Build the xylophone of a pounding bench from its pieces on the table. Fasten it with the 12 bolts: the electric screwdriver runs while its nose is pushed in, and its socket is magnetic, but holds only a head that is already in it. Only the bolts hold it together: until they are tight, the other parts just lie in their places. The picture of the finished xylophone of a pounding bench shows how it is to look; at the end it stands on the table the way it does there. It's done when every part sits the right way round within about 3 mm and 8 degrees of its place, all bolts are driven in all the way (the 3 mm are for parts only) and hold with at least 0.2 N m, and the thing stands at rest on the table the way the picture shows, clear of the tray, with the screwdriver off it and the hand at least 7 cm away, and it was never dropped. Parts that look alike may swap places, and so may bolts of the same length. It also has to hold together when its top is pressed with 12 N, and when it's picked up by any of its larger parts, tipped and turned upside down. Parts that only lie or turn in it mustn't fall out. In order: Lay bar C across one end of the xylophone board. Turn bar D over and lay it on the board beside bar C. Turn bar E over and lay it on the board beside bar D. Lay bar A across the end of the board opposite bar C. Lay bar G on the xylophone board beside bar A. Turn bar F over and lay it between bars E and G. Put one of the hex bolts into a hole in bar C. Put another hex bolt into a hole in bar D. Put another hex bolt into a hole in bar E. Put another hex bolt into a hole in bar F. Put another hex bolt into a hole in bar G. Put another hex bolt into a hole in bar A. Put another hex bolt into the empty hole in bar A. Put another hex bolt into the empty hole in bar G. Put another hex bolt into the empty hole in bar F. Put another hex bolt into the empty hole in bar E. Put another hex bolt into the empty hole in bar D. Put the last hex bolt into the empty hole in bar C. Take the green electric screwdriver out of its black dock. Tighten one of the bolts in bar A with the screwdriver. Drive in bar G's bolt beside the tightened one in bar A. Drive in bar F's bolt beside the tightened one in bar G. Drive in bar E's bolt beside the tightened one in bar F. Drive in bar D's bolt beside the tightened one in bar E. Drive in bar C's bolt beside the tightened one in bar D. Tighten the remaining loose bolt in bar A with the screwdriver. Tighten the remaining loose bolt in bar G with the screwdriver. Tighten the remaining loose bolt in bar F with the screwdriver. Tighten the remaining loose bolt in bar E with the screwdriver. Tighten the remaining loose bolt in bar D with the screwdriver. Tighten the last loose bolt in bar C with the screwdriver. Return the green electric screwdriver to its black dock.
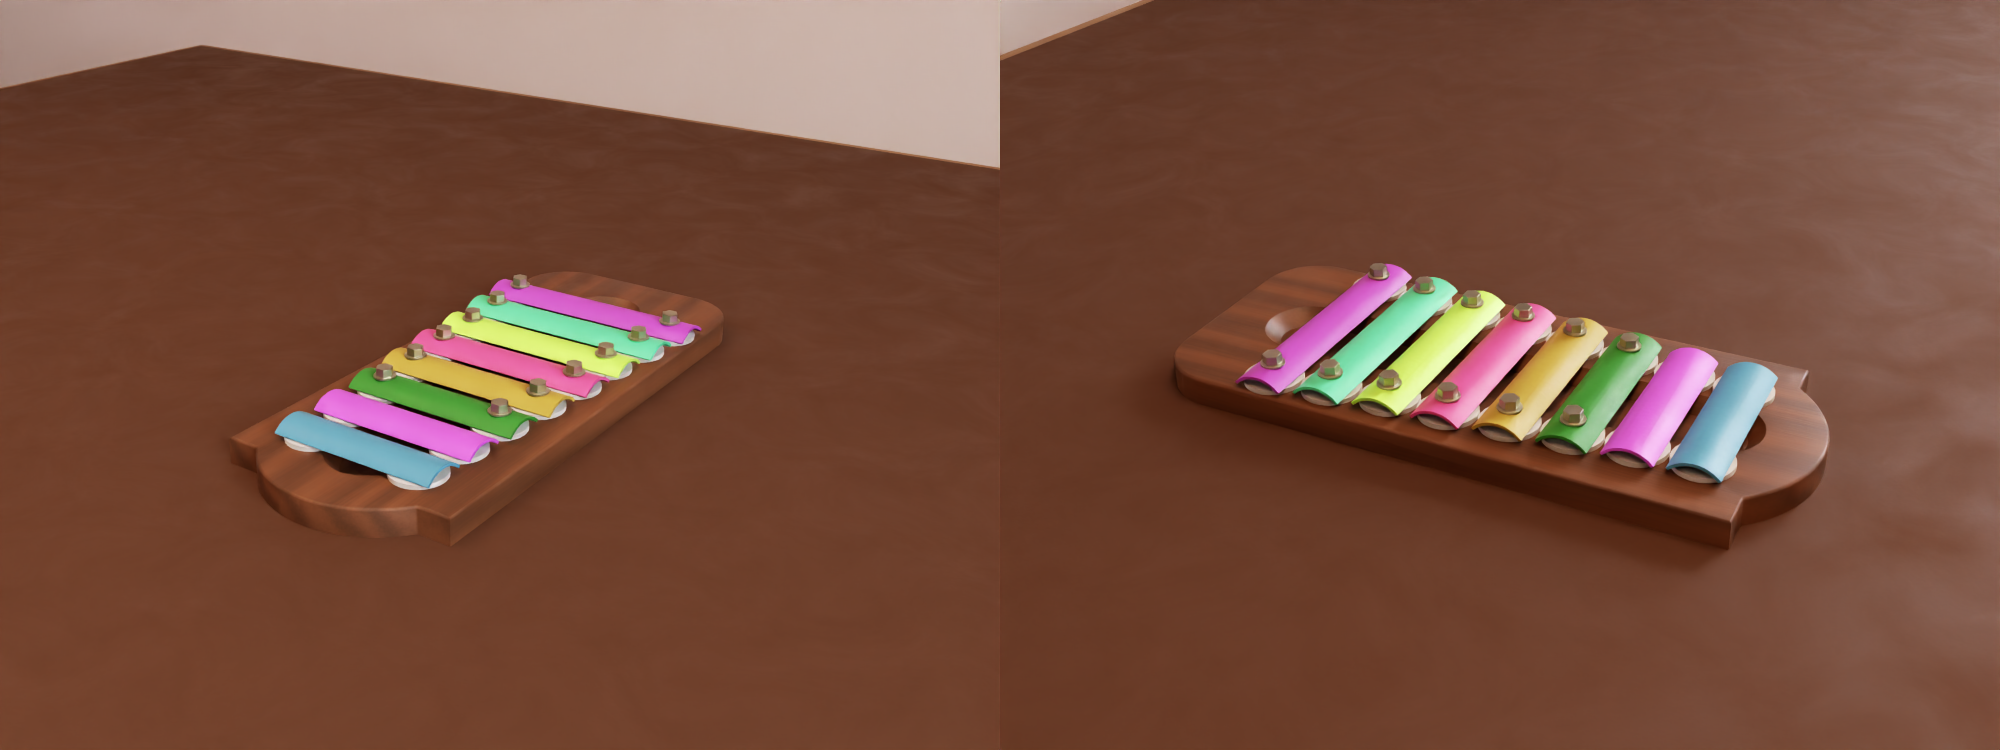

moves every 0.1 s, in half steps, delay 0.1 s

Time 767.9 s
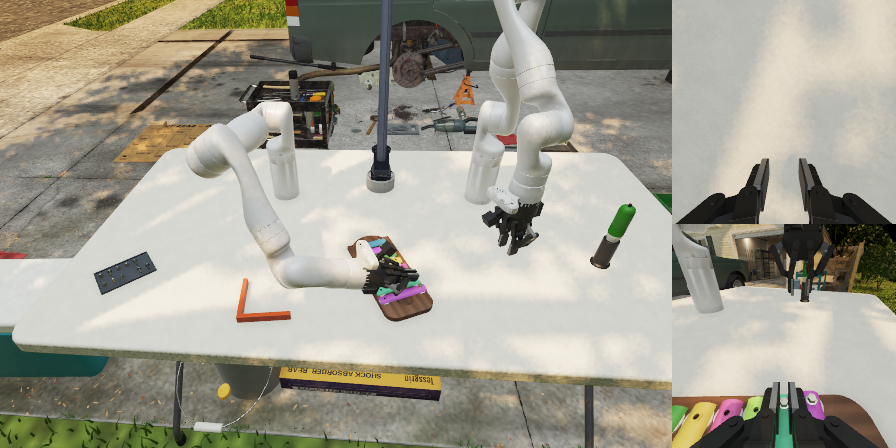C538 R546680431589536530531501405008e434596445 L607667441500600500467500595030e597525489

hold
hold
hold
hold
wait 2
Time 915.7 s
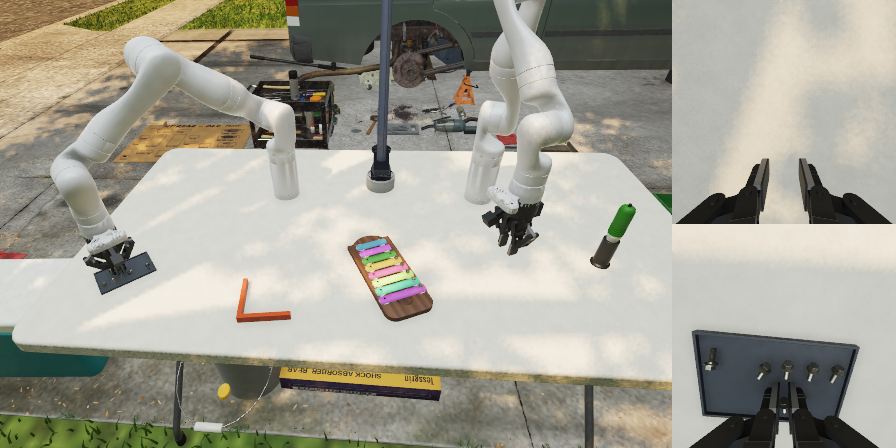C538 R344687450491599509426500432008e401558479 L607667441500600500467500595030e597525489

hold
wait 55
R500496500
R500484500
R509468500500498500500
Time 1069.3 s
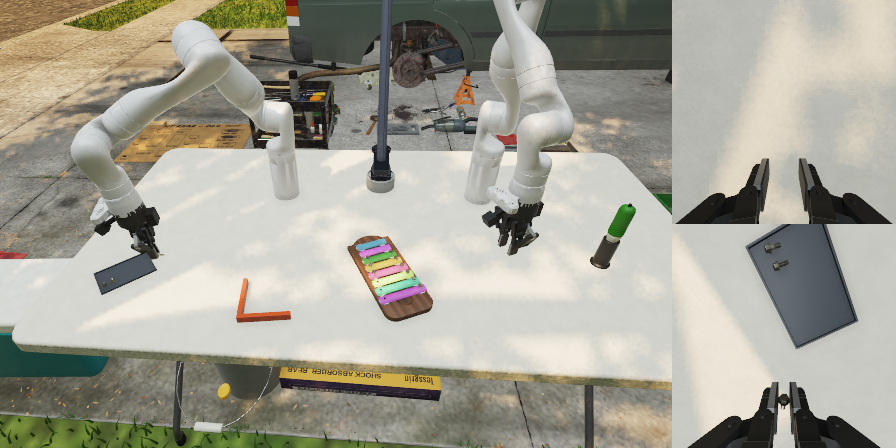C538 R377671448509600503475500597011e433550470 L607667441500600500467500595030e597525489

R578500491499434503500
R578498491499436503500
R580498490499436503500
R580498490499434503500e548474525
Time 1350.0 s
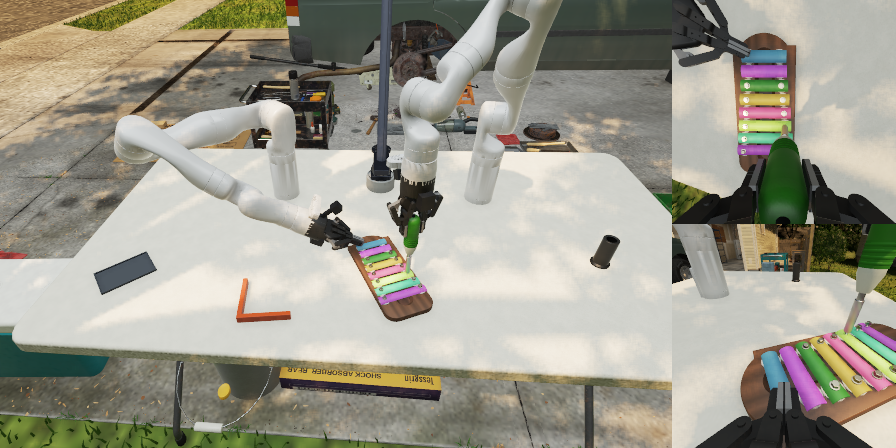C538 R513682467589546499499500400000e377602475 L544648438500600500594500533036e600531478

L501512502
L501512502
hold
L501510502
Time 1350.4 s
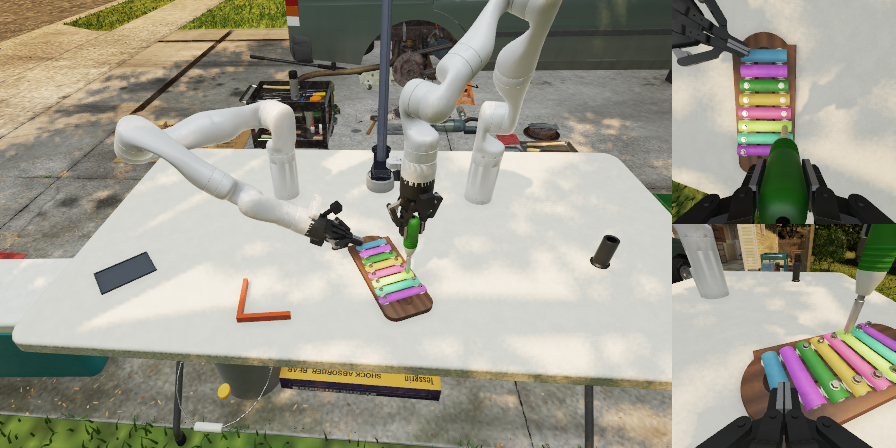C538 R513682467589546499499500400000e377602475 L544649438500600499594500533036e600531478

L501514502
hold
L501514502
hold
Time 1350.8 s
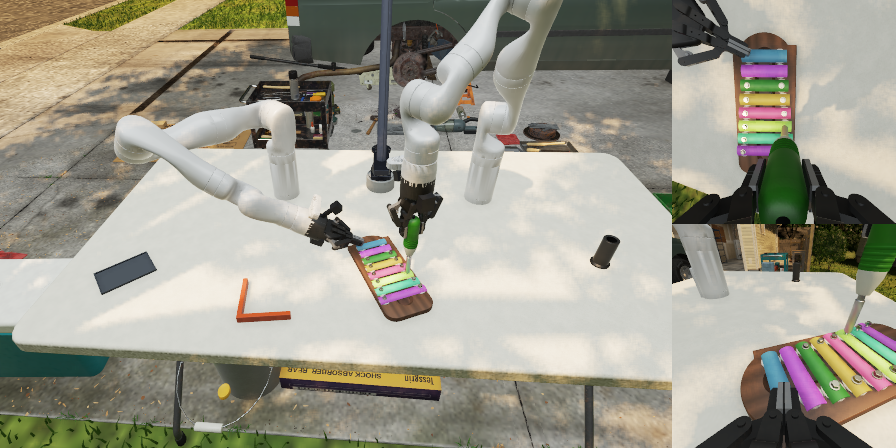C538 R513682467589546499499500400000e377602475 L544648437500600501594500533036e600531477

L502516504
hold
hold
L501516502
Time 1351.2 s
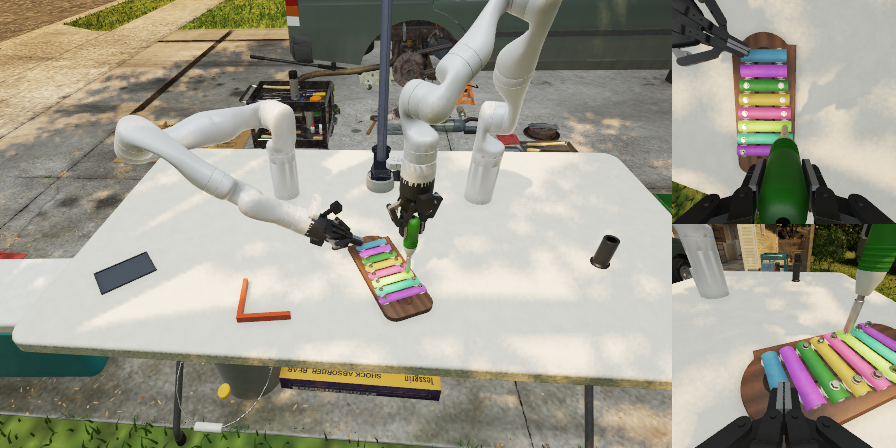C538 R513682467589546499499500400000e377602475 L544649438500600500594500533036e600531478

hold
hold
L501516502
hold
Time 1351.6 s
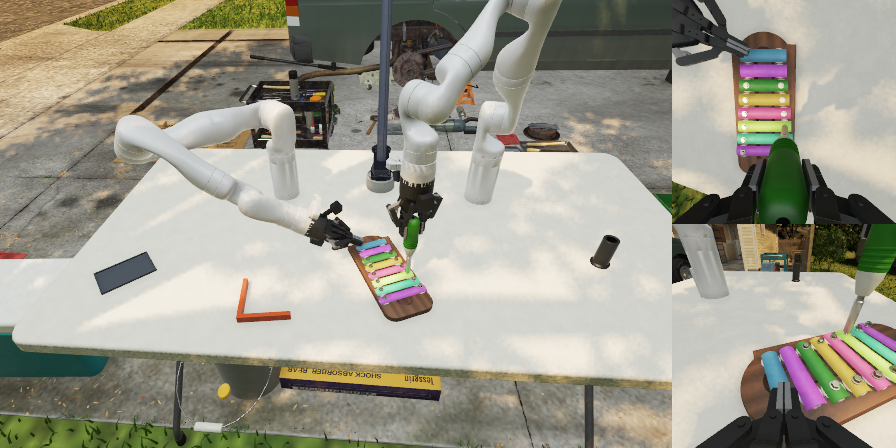C538 R513682467589546499499500400000e377602475 L544649438501600500594500533036e600531478

hold
hold
hold
hold
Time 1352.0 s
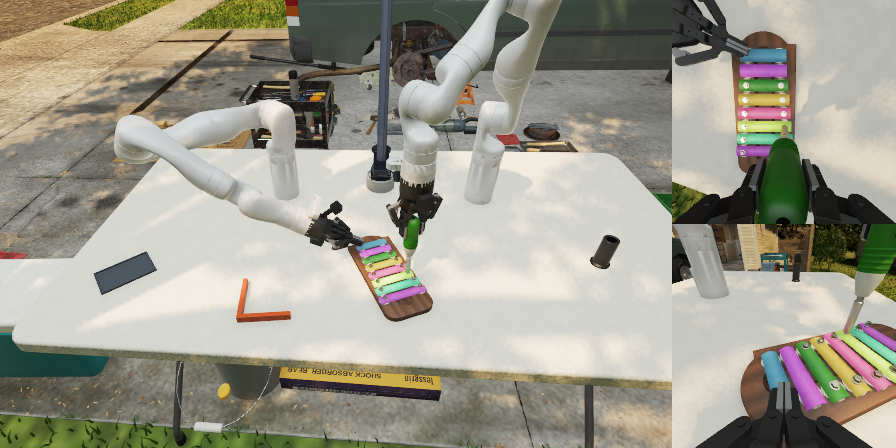C538 R513682467589546499499500400000e377602475 L544649438500600500594500533036e600531478

hold
hold
hold
hold
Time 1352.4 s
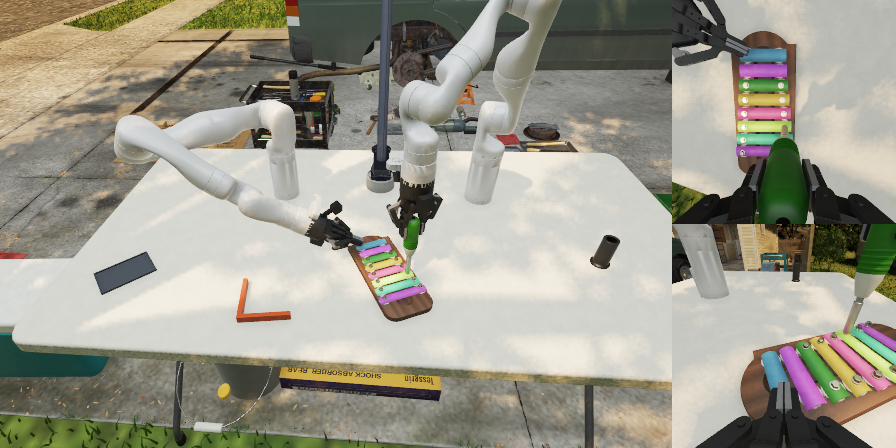C538 R513682467589546499499500400000e377602475 L544649438500600500594500533036e600531478

hold
hold
hold
hold
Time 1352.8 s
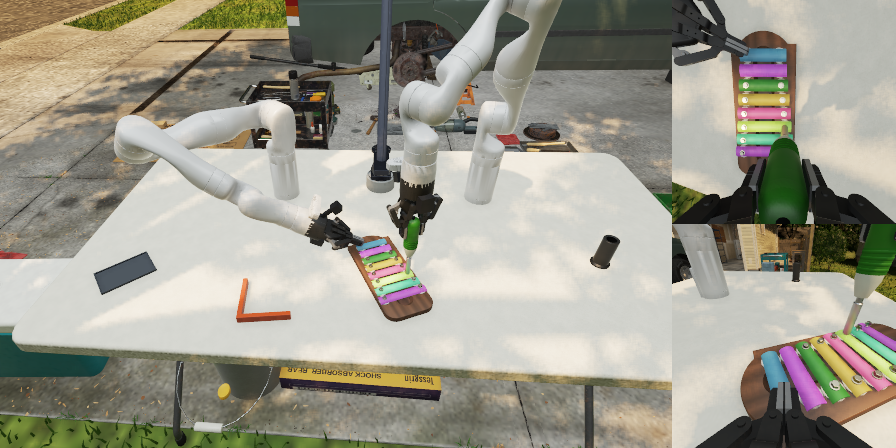C538 R513682467589546499499500400000e377602475 L544650438500600499594500533036e600531478

hold
hold
hold
hold
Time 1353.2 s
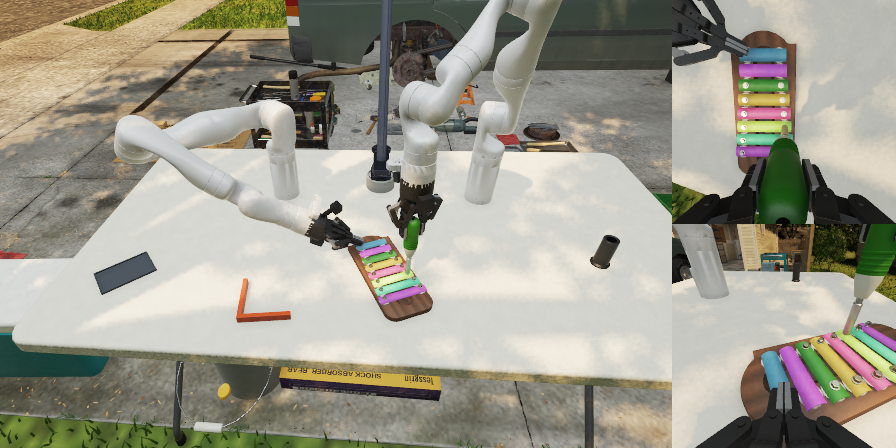C538 R513682467589546499499500400000e377602475 L544650438500600499594500533036e600531478

hold
hold
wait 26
L500506500
L500498500
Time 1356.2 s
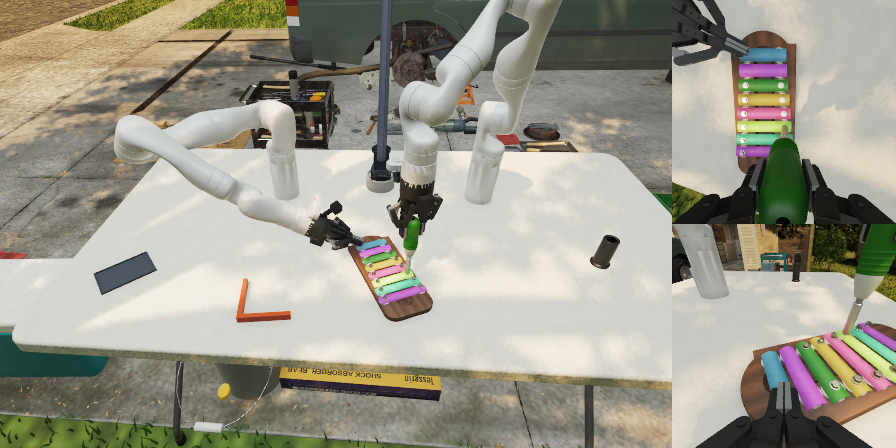C538 R513682467589546499499500400000e377602475 L544650438500600500594500533036e600531478

L500490500
L500484500
L500476500
L503474492
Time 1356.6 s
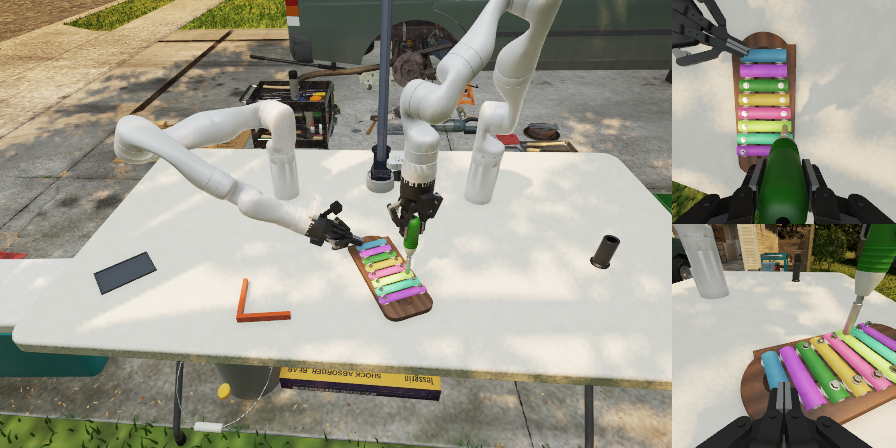C538 R513682467589545499499500400000e377602475 L544649438500600499594500533036e600530478

L508484485
L513492480
L511494481
hold
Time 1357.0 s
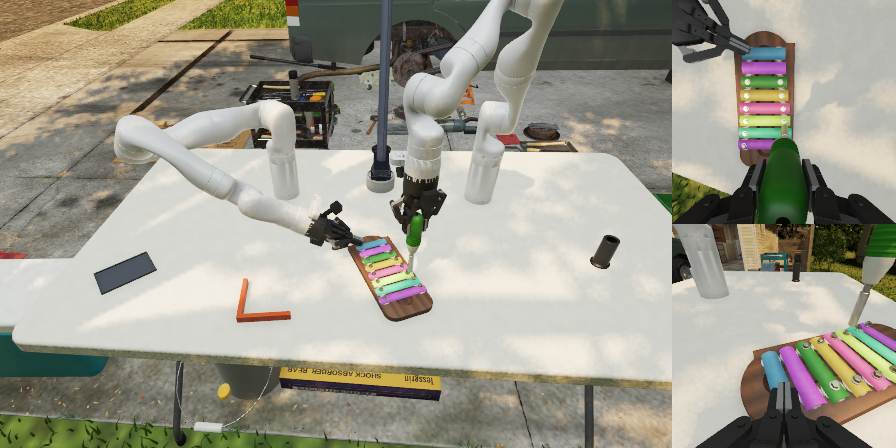C538 R513682467589546499499500400000e377602475 L545645436500600500594500533036e601530478

hold
hold
hold
hold
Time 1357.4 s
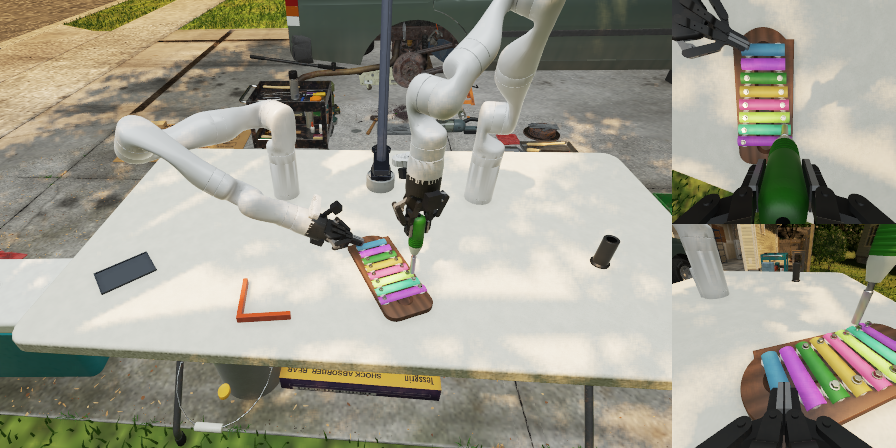C538 R513682467589546499499500400000e377602475 L546645434500600500594500533036e602530478

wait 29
L501498497
L504500489
L506502481
L505502484
